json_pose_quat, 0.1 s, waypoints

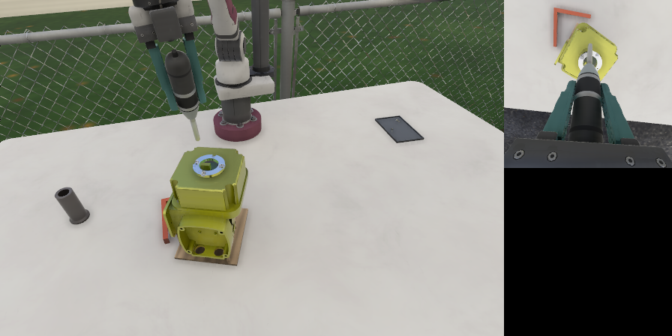R 428 -142 349, 5 8 -100, -11 99 7, 36. Camera 866 -125 561, -74 15 -65, 22 97 -4
{"arm": {"position": [0.428, -0.142, 0.349], "rotation": [0.027, -0.055, 0.997, 0.038], "gripper": 0.036}}

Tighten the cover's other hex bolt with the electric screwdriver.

{"arm": {"position": [0.437, -0.160, 0.353], "rotation": [0.061, -0.198, 0.975, 0.075], "gripper": 0.000}}
